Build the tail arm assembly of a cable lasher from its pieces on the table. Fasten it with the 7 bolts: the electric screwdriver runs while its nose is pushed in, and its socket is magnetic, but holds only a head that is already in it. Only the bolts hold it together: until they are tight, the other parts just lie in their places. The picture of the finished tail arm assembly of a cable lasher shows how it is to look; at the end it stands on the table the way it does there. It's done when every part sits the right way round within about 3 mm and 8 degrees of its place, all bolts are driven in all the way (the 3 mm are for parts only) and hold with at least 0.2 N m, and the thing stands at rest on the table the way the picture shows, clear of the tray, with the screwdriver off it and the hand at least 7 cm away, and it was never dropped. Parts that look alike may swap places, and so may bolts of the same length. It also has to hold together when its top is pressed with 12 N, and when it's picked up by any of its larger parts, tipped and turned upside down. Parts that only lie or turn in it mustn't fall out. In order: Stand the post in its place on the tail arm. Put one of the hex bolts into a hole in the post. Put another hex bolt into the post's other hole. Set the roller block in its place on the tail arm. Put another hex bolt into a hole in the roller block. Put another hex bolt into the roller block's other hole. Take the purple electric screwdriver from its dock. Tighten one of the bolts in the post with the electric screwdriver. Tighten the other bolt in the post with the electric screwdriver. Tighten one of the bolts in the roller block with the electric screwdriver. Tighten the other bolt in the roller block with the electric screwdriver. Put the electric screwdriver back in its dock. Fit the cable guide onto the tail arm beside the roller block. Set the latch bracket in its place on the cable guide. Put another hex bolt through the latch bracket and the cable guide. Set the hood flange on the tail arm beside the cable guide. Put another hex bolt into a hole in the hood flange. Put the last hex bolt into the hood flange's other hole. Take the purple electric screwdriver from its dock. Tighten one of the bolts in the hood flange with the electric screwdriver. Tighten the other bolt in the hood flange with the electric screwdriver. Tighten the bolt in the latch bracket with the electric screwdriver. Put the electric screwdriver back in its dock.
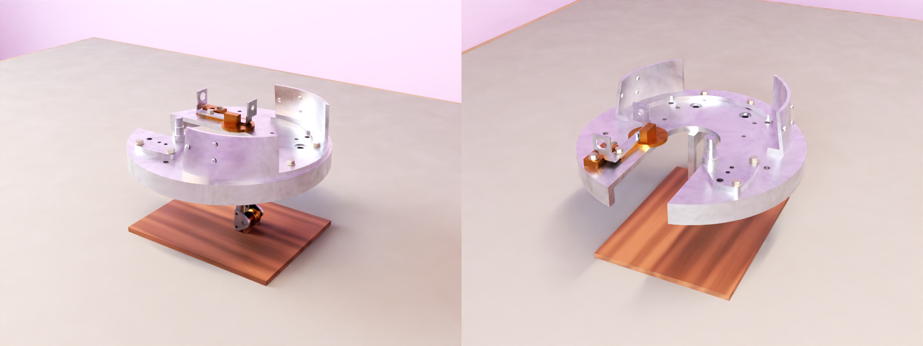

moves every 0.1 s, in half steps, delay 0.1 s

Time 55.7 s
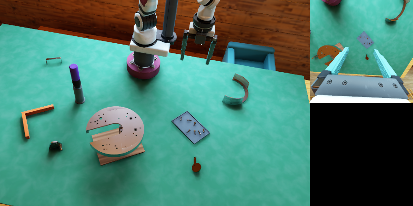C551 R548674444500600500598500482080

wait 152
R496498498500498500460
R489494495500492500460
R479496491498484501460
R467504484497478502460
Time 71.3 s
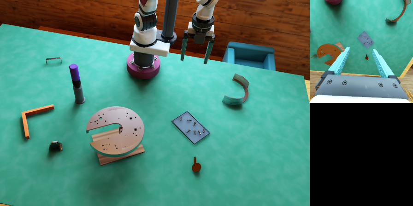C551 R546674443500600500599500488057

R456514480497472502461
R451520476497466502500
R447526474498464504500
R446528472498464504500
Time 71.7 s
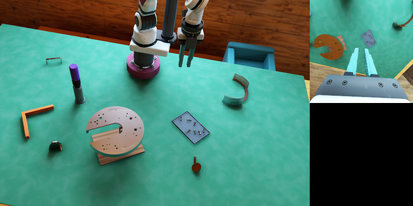C551 R536678438499600498599501512018

R446530472498464504500
R447530474496462505500
R446532472497462507500
R445532471497464507500
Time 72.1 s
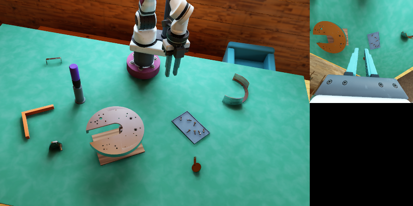C551 R525684433498600496592504538018

R443532469497464507500
R442532470499462506500
R439534470499462506500
R436536469497464507500
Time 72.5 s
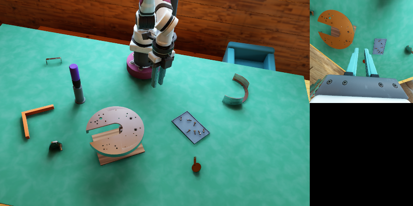C551 R512691427496600494578507562018

R435536470499464508500
R434536469499464508500
R431536468500464507500
R428538468500464507500
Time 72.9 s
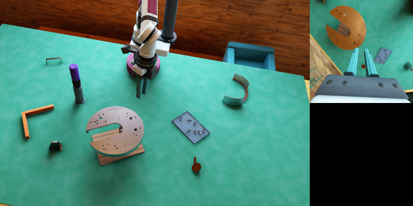C551 R498699420494600493558510581018

R426538469500464507500
R424538469500462507500
R421538468501462509500
R418538468501464509500
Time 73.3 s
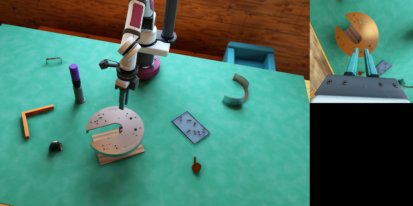C551 R482708414491599492534511594018

R415538470501464509500
R411540472501464509500
R409542472501464509500
R404542475501464509500
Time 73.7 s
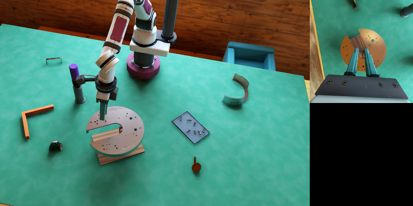C551 R463716408489599491507509599018

R400542478503464510500
R400542480504466509500
R400542483503468508500
R401544485503468508500
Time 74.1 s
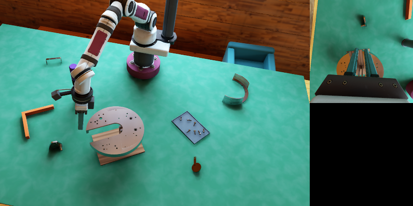C551 R445724405486599492485506599018

R405544487503470508500
R414542490503472508500
R430538491503478508500
R449532494502486506500
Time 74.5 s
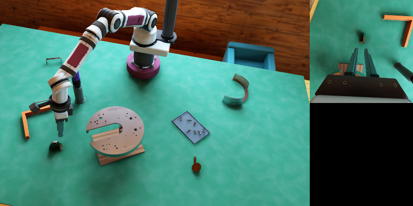C551 R424734403484598492462501593018

R468524496501492504500
hold
hold
R500500497498500501500
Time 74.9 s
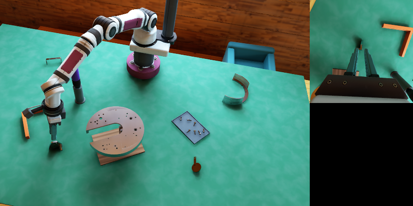C551 R420737403483598492459500591018

hold
hold
R500498500
hold
hold
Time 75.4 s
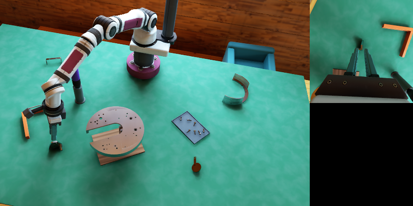C551 R420737402482598491459501591018

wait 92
R500500500499504498500
R500500500497510500500
R499502498496516501500
R499502498496524501500
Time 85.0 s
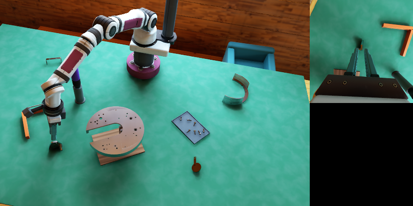C551 R420737402482598491463502593018

R500502500494530499500
R500502500492534499500
R500502500492536499500
R499502498493538500500
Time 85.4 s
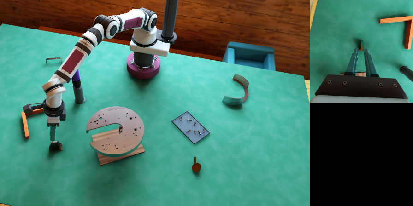C551 R420738402481598490485507599018

R499502498493538500500
R500502500492536499500
R500502500493536497500
R500500500494538499500
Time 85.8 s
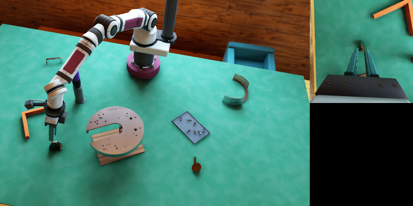C551 R420738402479597490513513598018

R500500500493538500500
R499502498492536499500
R499502498492536499500
R500502500493536500500
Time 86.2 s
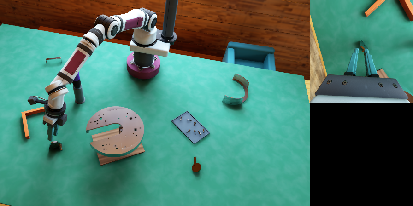C551 R420738401477597491540518590018

R500502500493536500500
R500502500492536499500
R500502500492536499500
R499502498493538500500
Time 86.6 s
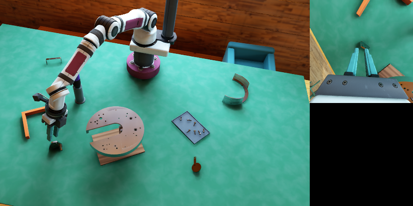C551 R420739401476597492563522575018

R499502498493538500500
R500502500492536499500
R500502500492536499500
R500502500494536499500
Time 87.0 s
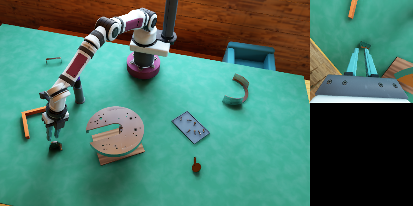C551 R420739400474596493579525556018

R500502500494536499500
R500502500492538499500
R498502501492538499500
R498502501493536500500
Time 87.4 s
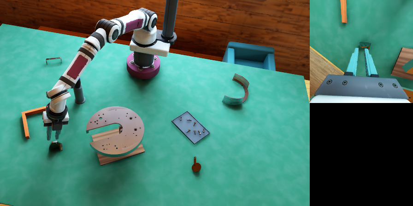C551 R420740400474596496592527528018

R500502500493536500500
R502502499492536499500
R500502500492536499500
R500502500492536499500
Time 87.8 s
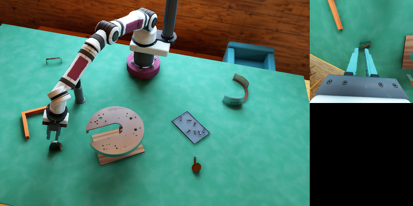C551 R419740399473596497596527500018

R500502500493538500500
R500502500493538500500
R500502500492536499500
R502502499492536499500
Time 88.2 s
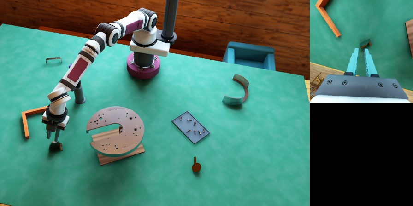C551 R419740399473596500593526472018

R500502500492536499500
R500504500492536499500
R500504500493536500500
R502502499493536500500
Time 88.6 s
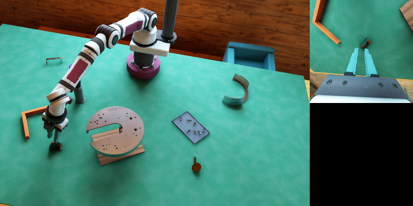C551 R419741399474597501582522447018

R502502499493538497500
R500502500492538499500
R500502500493536500500
R500502500493536500500
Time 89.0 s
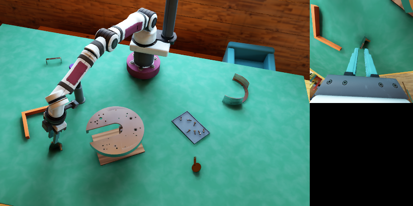C551 R419741399475597503564518425018

R500504500492532499500
R500502500493528497500
R500500500496522498500
R500502500497516500500
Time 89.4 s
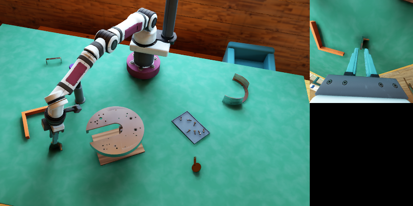C551 R418742399477597503547514413018

R500502500498508501500
hold
hold
hold
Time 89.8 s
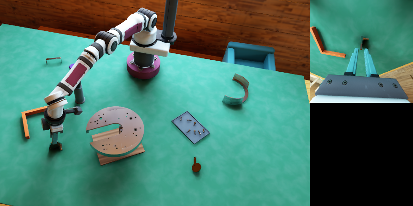C551 R418742399477597504540513409018

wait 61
R500502500
R497512500
R494524502
R492532503
R491534501
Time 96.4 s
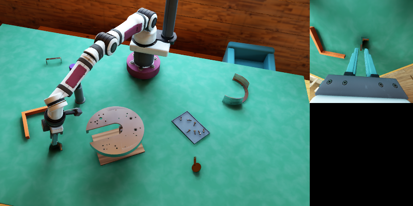C551 R418745399477597504540513409018

R491530501
R494520502
R497510500
hold
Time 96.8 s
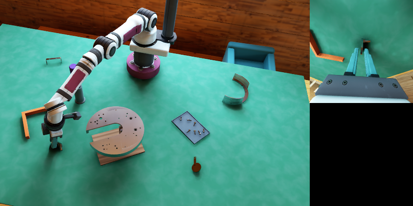C551 R416751400477597504540513409018

R500500500
R500500500500500500482
hold
hold
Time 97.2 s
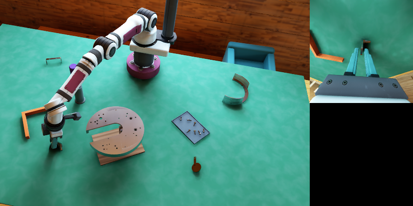C551 R416751400477597504540513409014

hold
hold
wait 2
R500490500
R500478500
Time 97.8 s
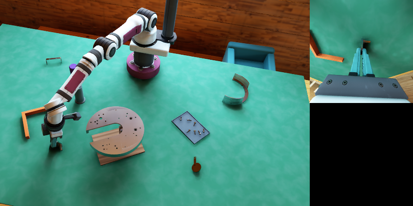C551 R416750400477597504540513409005

R500466500
R500462503
R500472503
hold
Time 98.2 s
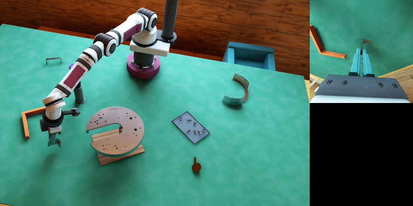C551 R416744400477597504540513409005

hold
hold
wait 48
R499498498499500498500
R496494498495498496500
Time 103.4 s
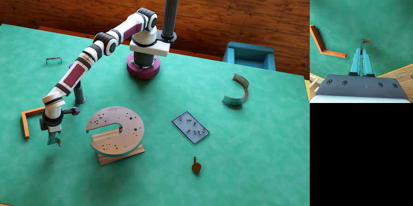C551 R416744400477597504540513409005

R493490497491494491500
R490492497486490488500
R487498499483488483500
R486500505479486478500
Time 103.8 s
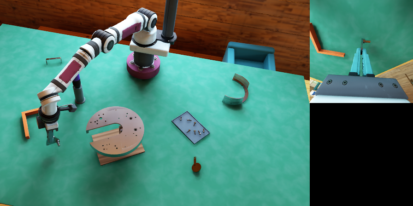C551 R415742399484599495546503411005

R489500508475484476500
R491502511475482476500
R494504516477484477500
R498504521475484479500
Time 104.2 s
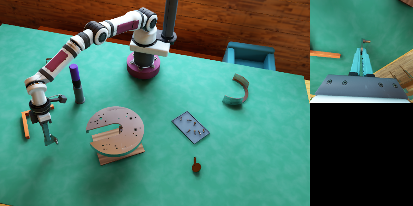C551 R412742401500598480554483417005

R501504526474484477500
R507504530475482476500
R510506535477482477500
R513506540475484479500
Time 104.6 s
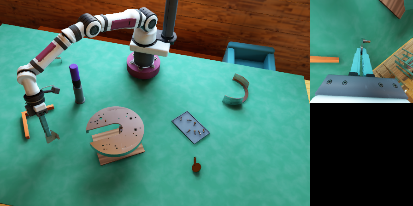C551 R413743407522590461559456432005

R519504543475484479500
R524504547475482479500
R527506552474482477500
R532508556474482477500
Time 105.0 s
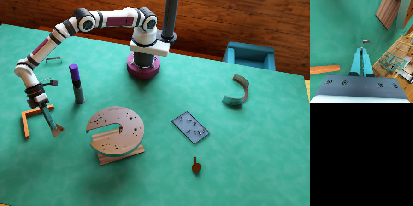C551 R417744417540576449558436449005

R536508558475482479500
R538512556478482479500
R536518550481484484500
R524526534487490489500
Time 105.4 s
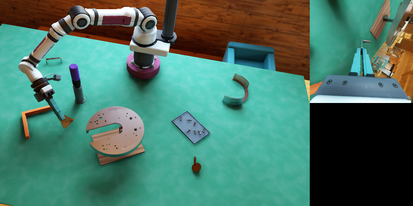C551 R424746428556559442552420469005

R514532520495494493500
R506526508
R501516502
R499512498500500500500
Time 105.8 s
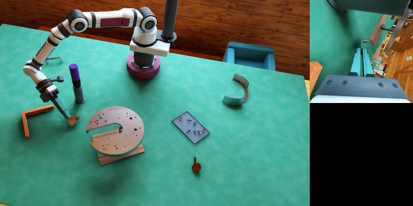C551 R426752432561554442550417475005

R499510498
R500506500
hold
hold
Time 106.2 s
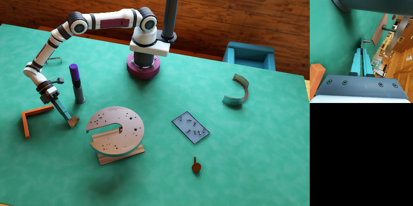C551 R426753432561554442549417475005

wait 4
R500502500500500500515
R500502500500500500513
hold
hold
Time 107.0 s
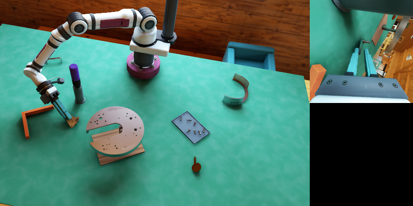C551 R426754432561554441549417475020

hold
hold
R498500501
R493500507
R488500514
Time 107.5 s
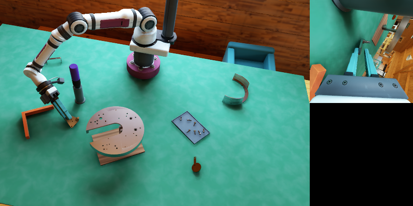C551 R426754432561554442549417475018

R481498518
R480496520
R478492518
R480488520
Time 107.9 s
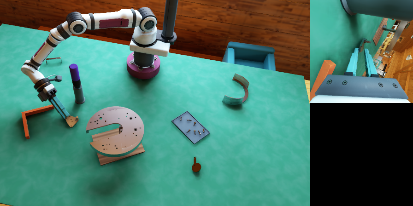C551 R422753436561554441549417475018

R481486518
R484488516
R491492509
hold
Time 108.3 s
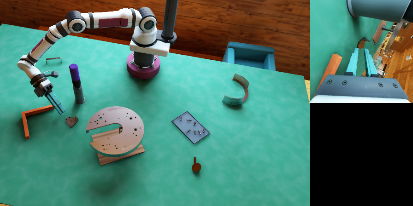C551 R418750440561554441549417475018

hold
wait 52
R500500500500500500503
R500490500
R500474500501500502500
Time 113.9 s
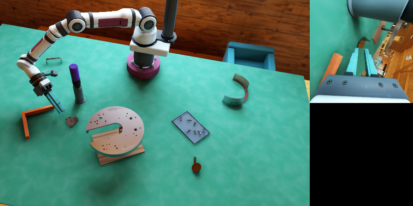C551 R418750440561554441549417475019

R502452499504502502500
R503434498507506503500
R508422497514510502500
R511418495521514505500
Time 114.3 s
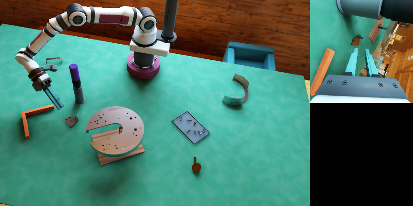C551 R419739439557557442550419470021

R513426491526518509500
R515440490527520510500
R515454494529520509500
R515466494527520507500
